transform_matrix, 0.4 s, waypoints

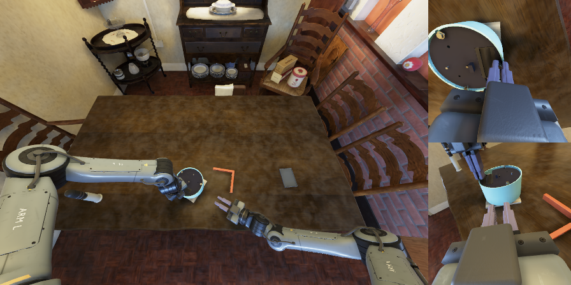R 301 -23 108, 49 83 -26, 86 -51 0, 18. L 344 175 104, 0 0 -100, -70 72 0, 7. Base. Head 0 62. Camera 224 0 879, 47 0 -88, 0 -100 0
right matrix: 0.134 0.863 0.488 0.301 0.226 -0.506 0.832 -0.023 0.965 -0.001 -0.263 0.108; gripper: 0.018
left matrix: -0.718 -0.696 0.000 0.344 -0.696 0.718 -0.003 0.175 0.002 -0.002 -1.000 0.104; gripper: 0.007
base: 0.000 0.000 0.000
head: 0.000 1.081

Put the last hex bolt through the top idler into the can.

right matrix: 0.132 0.863 0.488 0.301 0.232 -0.505 0.831 -0.023 0.964 0.003 -0.266 0.107
left matrix: -0.719 -0.695 0.001 0.342 -0.695 0.719 -0.004 0.175 0.002 -0.003 -1.000 0.103; gripper: 0.000
base: 0.000 -0.001 0.000
head: 0.008 1.083
